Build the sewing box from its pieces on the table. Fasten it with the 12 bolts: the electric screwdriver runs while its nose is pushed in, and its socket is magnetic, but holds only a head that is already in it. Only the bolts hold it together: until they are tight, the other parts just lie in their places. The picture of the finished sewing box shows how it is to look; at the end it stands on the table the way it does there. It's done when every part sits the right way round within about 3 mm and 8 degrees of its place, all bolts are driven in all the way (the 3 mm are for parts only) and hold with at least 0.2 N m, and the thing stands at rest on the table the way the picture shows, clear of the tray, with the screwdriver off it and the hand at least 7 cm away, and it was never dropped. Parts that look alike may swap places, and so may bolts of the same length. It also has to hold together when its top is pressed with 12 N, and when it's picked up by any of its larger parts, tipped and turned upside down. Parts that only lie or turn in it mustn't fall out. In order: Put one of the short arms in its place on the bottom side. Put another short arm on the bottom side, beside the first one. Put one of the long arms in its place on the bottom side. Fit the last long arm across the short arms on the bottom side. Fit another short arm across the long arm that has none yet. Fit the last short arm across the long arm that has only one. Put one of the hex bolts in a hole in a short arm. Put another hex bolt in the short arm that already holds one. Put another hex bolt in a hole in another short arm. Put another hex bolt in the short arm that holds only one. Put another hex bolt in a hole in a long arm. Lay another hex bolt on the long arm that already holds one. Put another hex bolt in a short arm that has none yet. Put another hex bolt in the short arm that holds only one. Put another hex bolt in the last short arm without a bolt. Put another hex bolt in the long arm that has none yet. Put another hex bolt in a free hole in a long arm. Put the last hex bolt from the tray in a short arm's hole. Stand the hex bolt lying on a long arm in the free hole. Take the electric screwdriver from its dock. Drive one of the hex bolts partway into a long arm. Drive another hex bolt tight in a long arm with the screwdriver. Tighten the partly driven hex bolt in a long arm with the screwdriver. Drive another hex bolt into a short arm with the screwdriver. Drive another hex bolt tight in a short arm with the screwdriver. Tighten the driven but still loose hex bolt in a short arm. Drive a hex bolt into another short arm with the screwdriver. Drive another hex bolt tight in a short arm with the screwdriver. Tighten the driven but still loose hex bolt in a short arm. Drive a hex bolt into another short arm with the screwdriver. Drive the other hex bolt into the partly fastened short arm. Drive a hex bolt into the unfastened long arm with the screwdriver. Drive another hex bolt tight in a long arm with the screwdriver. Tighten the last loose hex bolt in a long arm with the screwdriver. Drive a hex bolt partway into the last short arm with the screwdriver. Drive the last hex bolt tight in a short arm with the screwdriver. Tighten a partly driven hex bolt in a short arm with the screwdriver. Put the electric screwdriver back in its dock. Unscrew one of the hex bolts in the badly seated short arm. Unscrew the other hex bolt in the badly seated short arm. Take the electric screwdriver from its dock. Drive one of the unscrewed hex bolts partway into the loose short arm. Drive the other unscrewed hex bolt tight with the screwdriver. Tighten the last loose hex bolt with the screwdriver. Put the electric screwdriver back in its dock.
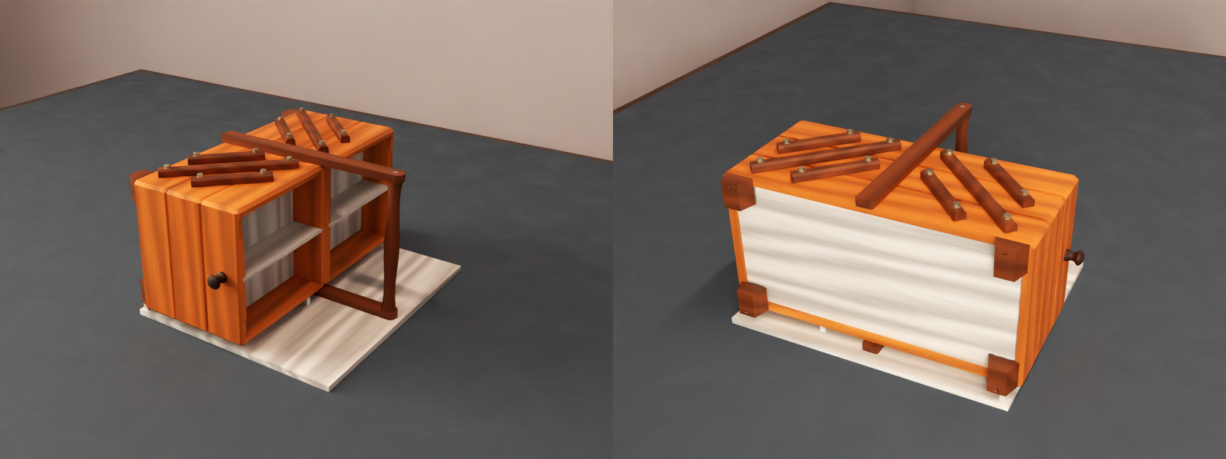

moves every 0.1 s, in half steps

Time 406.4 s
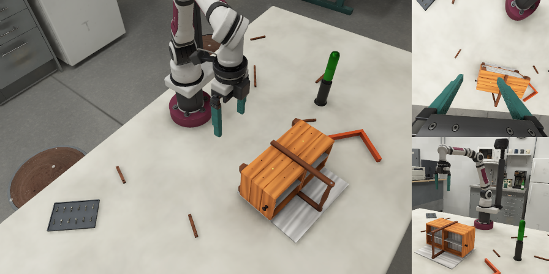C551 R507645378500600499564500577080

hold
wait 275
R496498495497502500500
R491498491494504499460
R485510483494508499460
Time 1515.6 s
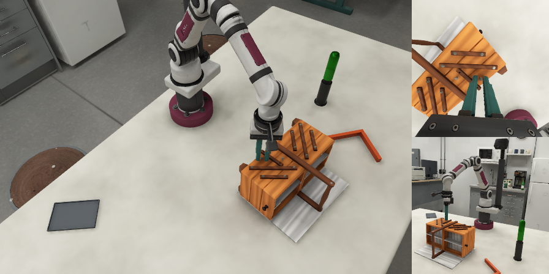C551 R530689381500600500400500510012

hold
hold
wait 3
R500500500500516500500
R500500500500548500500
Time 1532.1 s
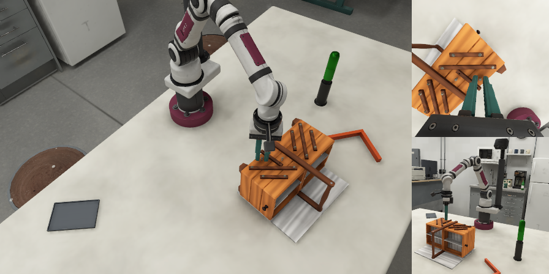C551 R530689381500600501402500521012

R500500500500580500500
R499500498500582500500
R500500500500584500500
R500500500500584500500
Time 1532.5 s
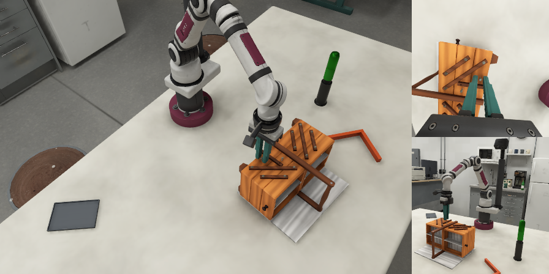C551 R530689381501600500432500573012

R500500500502584499500
R500500500502584499500
R500500500500584500500
R501500502501582502500
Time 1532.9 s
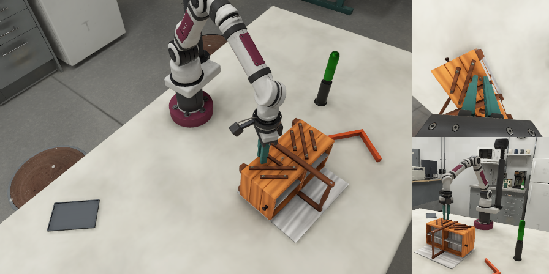C551 R530689382501600500487500599012

R501500502501582502500
R500500500500582500500
R500500500500584500500
R500500500500584500500
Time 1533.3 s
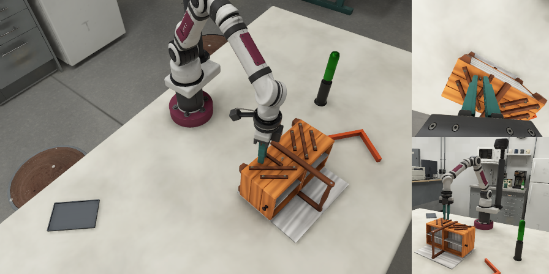C551 R530689382501600499547500588012

R500500500500584500500
R500500500500582500500
R502500499502582499500
R502500499502584499500
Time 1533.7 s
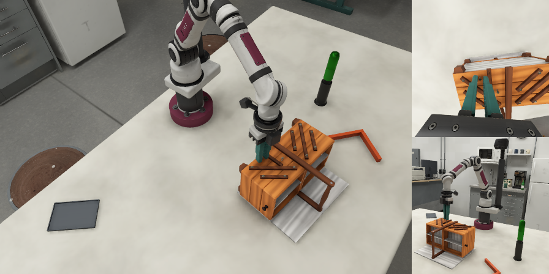C551 R530689382501600499590500544012

R502500499500584500500
R500500500500582500500
R500500500500582500500
R500500500500584500500
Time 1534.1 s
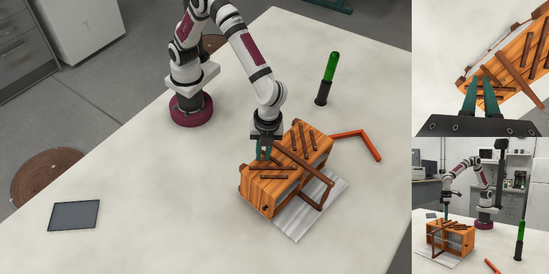C551 R531689382500600498599500484012

R498500501500584500500
R498500501500582500500
R498500501500582500500
R500500500500584500500
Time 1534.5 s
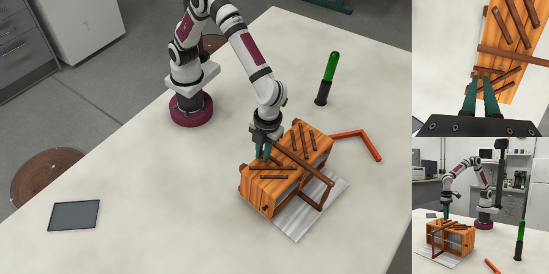C551 R531689382499600498576500435012

R500500500500584500500
R500500500500584500500
R500500500500582500500
R500498500499582498500
